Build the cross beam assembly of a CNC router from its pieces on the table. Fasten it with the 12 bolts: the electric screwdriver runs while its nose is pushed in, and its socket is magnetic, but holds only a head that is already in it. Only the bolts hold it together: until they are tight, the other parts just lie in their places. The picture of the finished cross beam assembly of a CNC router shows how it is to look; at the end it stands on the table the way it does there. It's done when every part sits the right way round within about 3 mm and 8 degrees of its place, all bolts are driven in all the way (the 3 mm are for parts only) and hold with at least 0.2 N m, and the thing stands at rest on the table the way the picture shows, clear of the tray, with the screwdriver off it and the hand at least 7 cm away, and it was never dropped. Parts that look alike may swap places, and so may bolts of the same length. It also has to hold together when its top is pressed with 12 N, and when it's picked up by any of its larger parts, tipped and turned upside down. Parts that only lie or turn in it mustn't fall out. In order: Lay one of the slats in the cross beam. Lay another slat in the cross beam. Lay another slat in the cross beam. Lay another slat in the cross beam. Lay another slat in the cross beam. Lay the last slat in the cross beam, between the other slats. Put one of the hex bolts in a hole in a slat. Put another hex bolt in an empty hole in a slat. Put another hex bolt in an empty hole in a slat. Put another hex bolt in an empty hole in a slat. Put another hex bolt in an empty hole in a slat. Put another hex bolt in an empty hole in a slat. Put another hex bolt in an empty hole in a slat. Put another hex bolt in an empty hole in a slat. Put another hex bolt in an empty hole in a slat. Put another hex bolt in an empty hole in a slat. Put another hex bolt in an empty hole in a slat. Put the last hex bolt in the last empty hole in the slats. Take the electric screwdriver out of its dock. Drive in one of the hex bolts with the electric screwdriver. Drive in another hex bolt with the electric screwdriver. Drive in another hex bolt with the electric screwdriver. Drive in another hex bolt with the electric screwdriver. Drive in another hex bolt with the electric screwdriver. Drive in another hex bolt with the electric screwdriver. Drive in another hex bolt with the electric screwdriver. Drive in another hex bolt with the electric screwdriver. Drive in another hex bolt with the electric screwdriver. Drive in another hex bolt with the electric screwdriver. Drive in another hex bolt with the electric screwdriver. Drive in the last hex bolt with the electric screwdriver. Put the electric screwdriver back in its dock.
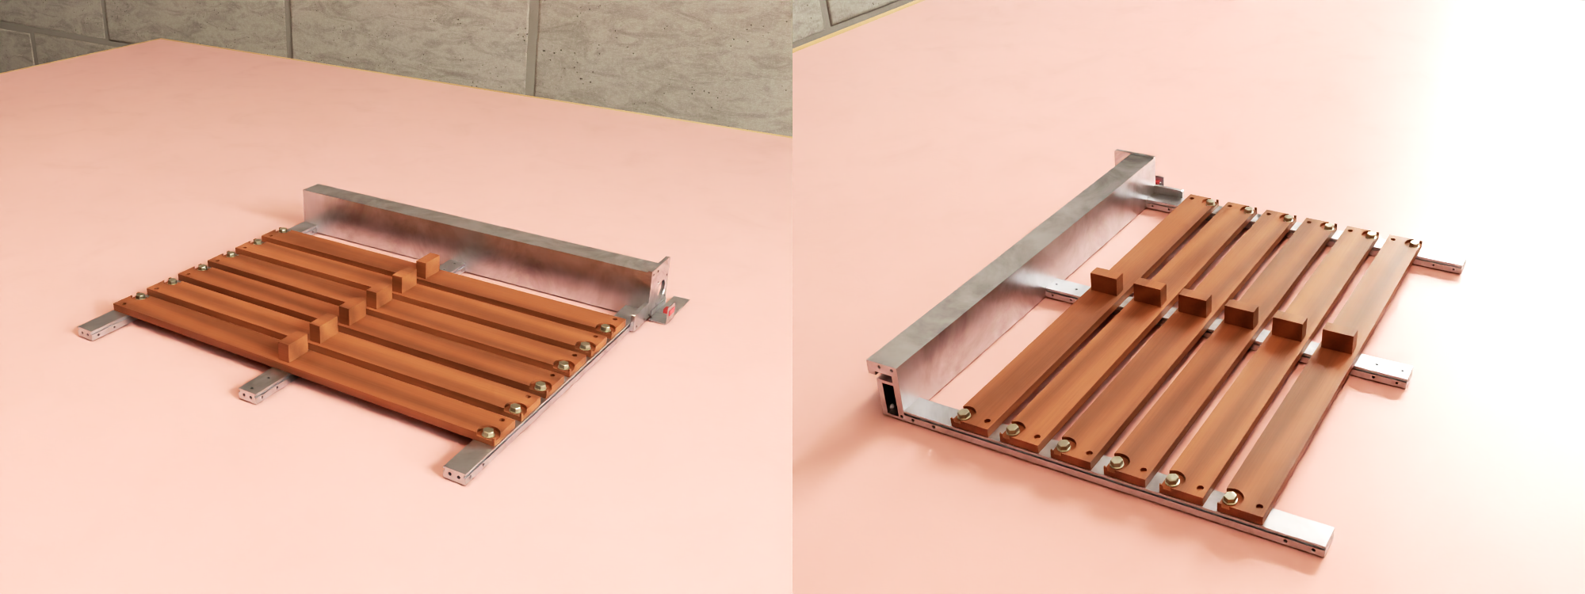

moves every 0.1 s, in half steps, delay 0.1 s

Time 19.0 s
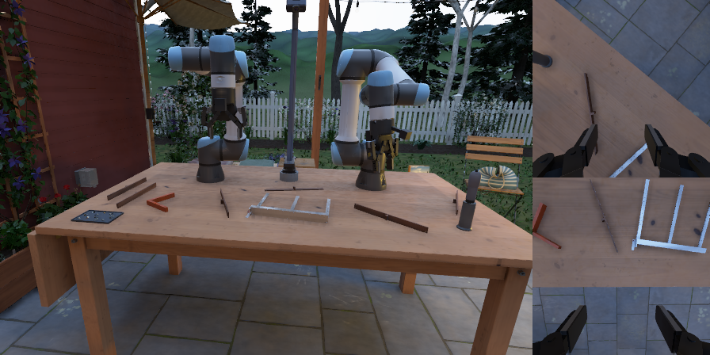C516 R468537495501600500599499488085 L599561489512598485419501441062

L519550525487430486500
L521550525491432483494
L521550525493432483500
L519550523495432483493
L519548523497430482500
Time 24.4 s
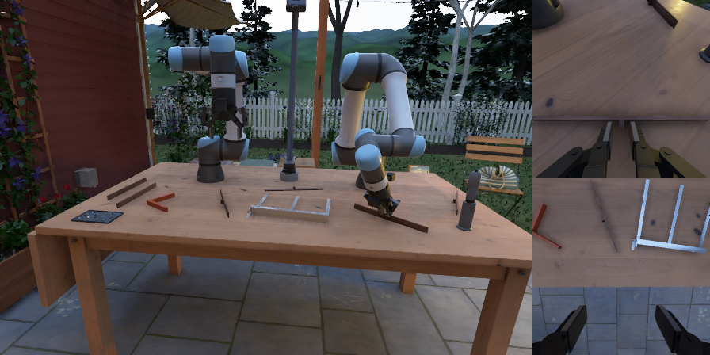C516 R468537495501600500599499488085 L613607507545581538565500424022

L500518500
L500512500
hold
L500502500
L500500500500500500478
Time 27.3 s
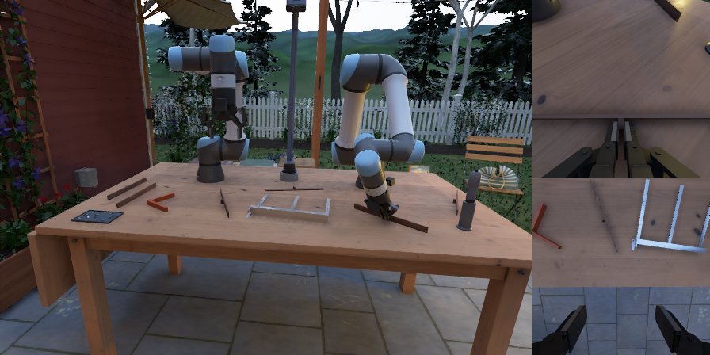C516 R468537495501600500599499488085 L613610507545581538565500424006

L498480500
L494466503498502502500
L489452506498504502500
L476446515495512507500
L462448523494522511500
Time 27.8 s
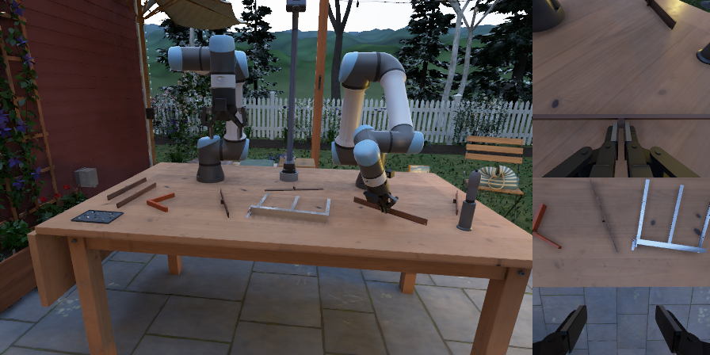C516 R468537495501600500599499488085 L612602508544583535563500422006

L447458530489534516500
L440472536486544525500
L436486538485554531500
L434496537489560537500
L434502539493562540500
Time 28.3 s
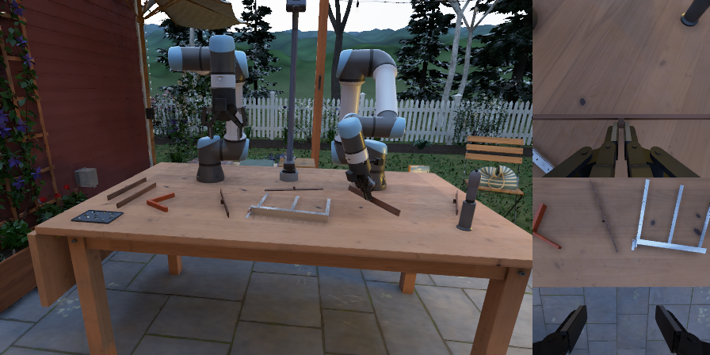C516 R468537495501600500599499488085 L594594518531595507521500402006

L436502538496564542500
L436500536502564542500
L436500536506564542500
L434500539512564541500
L434500541516562540500
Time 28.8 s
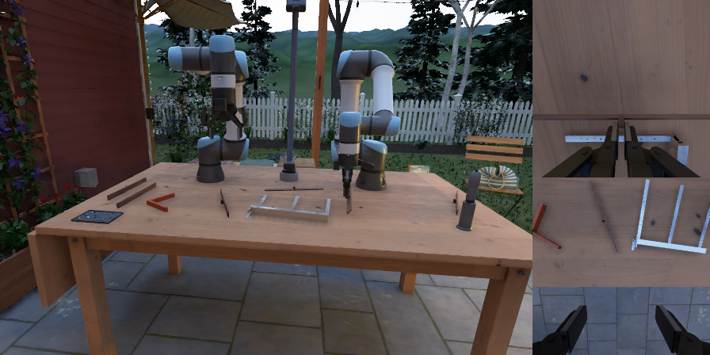C516 R468537495501600500599499488085 L577594528497600502462500407006

L435500543523562536500
L437500544527564536500
L437500544530564531500
L435500545534564528500
L437500544537564524500
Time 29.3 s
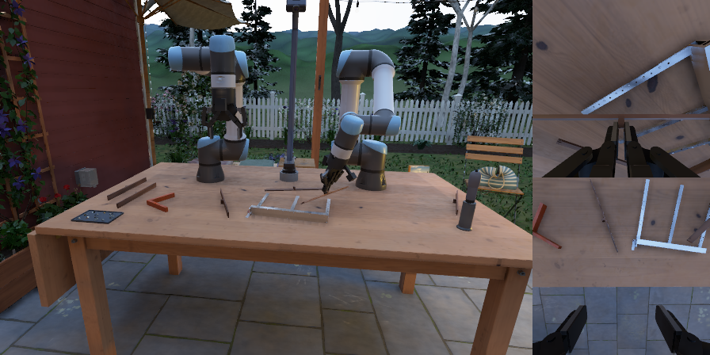C516 R468537495501600500599499488085 L559594541478591534417501445006

L439500544538562519500
L439500544541562515500
L437500544542564508500
L439502542542560504500
L444508539539554501500
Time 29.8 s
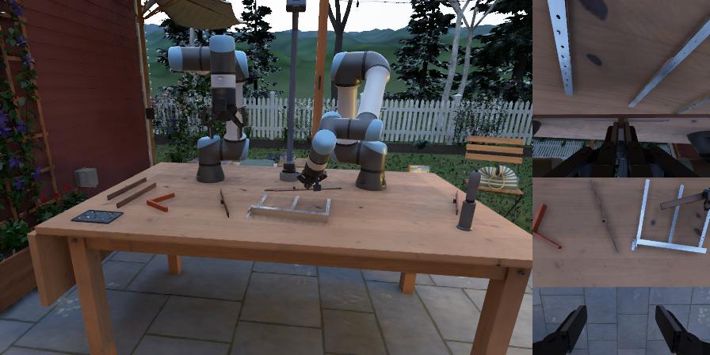C516 R468537495501600500599499488085 L543594553501571571400500500006

L455520531530542498500
L466530523522530496500
L481536516514518497500
R500500500 L492536510506508499500
L496528503
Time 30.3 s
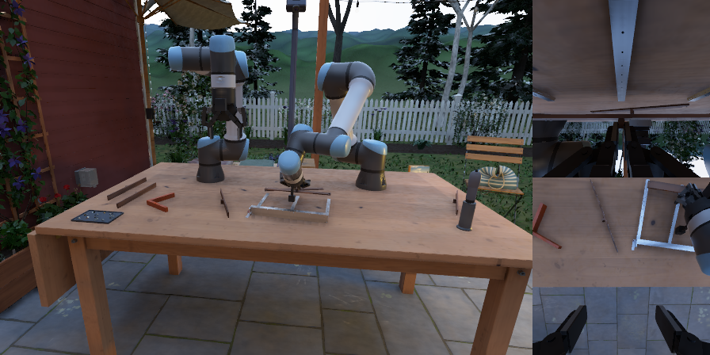C516 R468537495501600500599499488085 L535601558521557579403500526006

L498518500
L500510500
R500500500
L500500500
hold
hold
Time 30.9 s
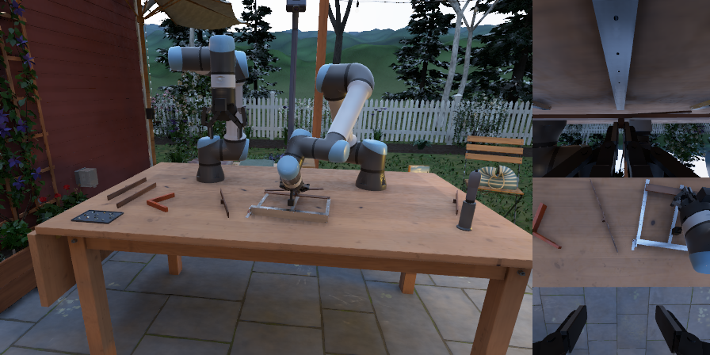C516 R468537495501600500599499488085 L535604558521557579403500525006

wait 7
L500502498
L500504498
L499508496
L499512496
L500512498
L500512500
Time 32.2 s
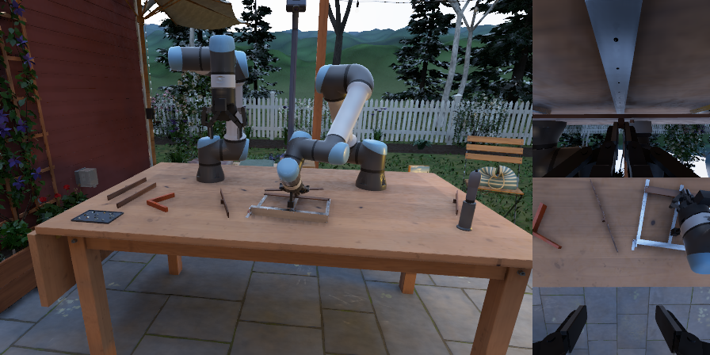C516 R467537495501600500599499488085 L535606558521557579403500525006

L500510500
hold
L500502500498498500500
L500502500498500500515
L500502500500500500511
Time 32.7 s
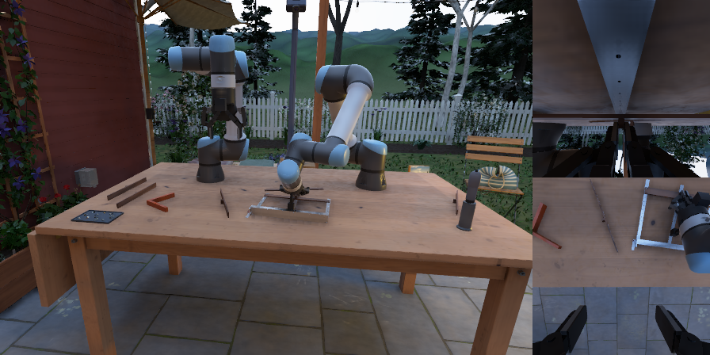C516 R467537495501600500599499488085 L535607558521558579403500525015

hold
L500500500
hold
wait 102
L500494500
L500486502
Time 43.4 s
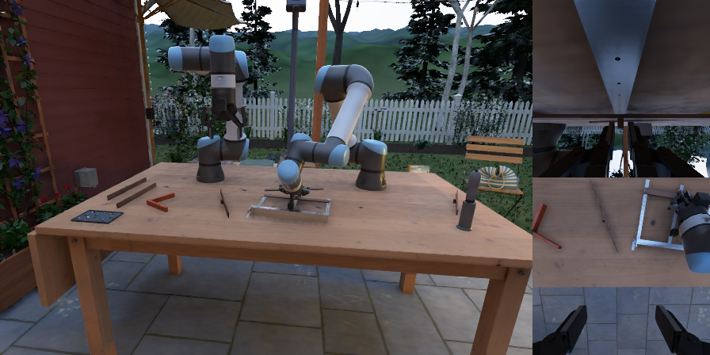C516 R467537495501600500599499488085 L535607558521558579403500525018

L501472506498506500500
L503460514494516503504
L502458524491530504500
L502462532487542505500
L503474536483554509500
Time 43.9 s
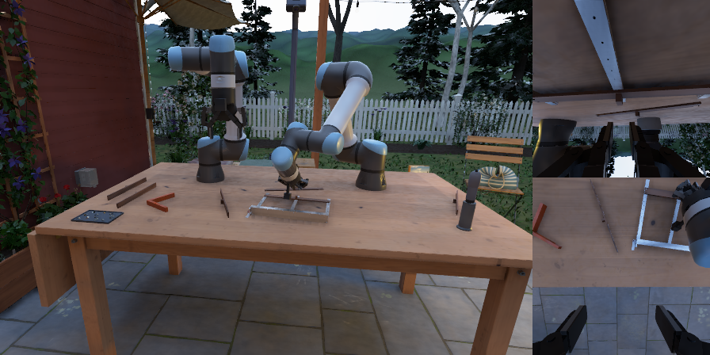C516 R467537495501600500599499488085 L536598562534563569410500544022

L504486534482564512500
L504496530482570514500
L501500528483572517500
L501502528486572521500
L503500528488572523505
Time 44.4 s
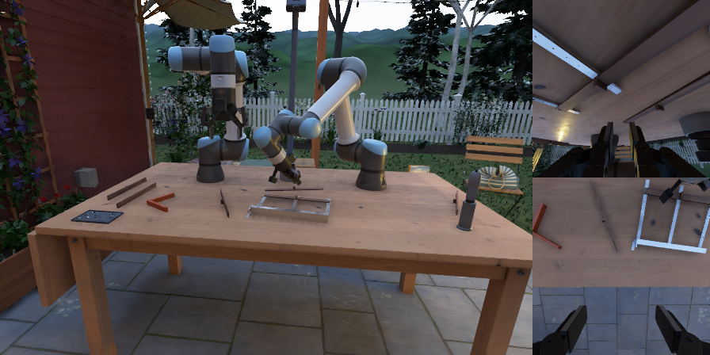C516 R467537495501600500599499488085 L537596570555578529454499589022

L503500528490572522500
L503500528492570524503
L501500526497570525500
L501500526501572526500
L501502526504570524500
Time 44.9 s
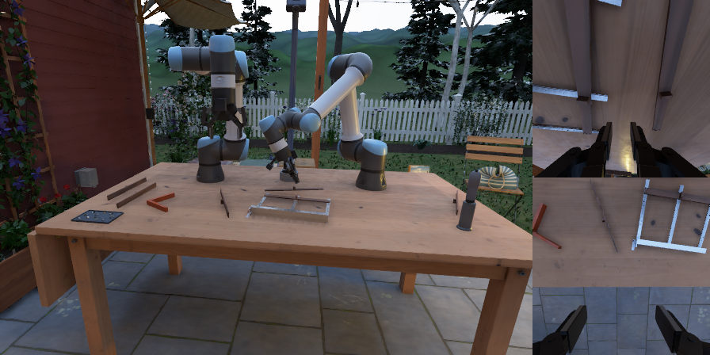C516 R467537495501600500599499488085 L537596577543590492519499598025

L499502529506570523500
L498502531510570522500
L498502533514570522504
L498502533516570519500
L498502533517570517500
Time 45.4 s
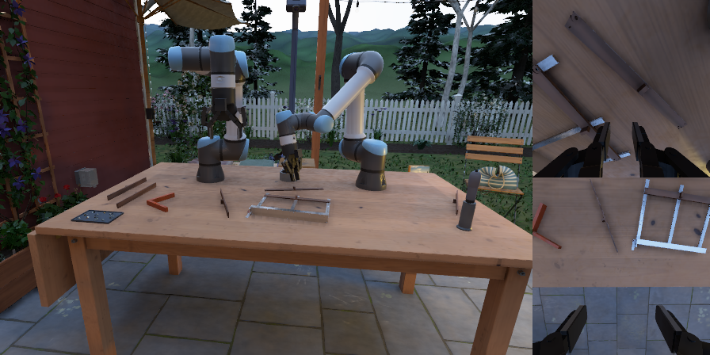C516 R467537495501600500599499488085 L537597585518597483571499571028

L498504533521568514500
L500510535521566512500
L502516534518556509500
L502520530515544503504
L500518520511528502500
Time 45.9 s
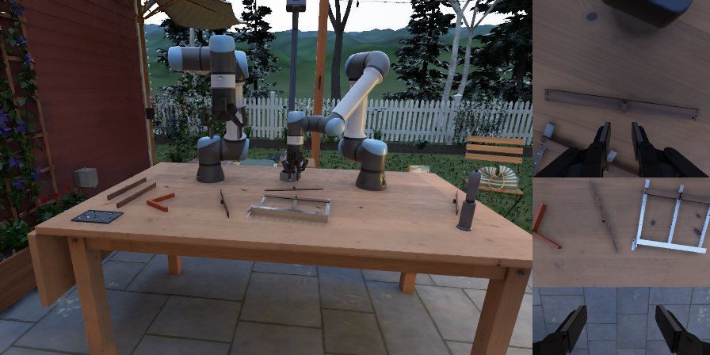C516 R467537495501600500599499488085 L537600595501600497599500516029

L500516512506514501500
L501510508
L500504502502500500497
L500500500500500500500
hold
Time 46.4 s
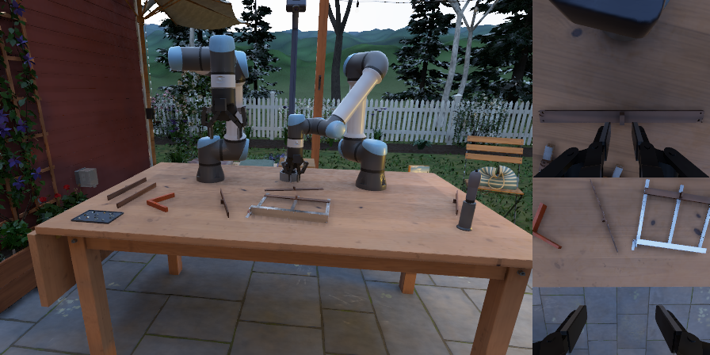C516 R467537495501600500599499488085 L537602596501600500600500510029

L500500500
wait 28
L500502500500500500503
L500506500500500500503
L502512500500500500490
L502518500
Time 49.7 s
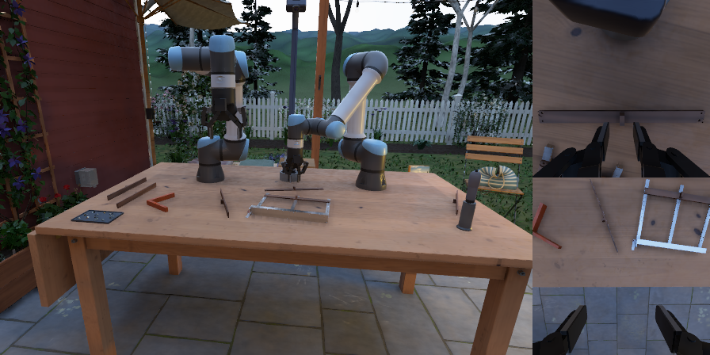C516 R467537495501600500599499488085 L537603596501600499600499510033

L502524500500500500491
L502526500
L502524500
L502518500
L502512500
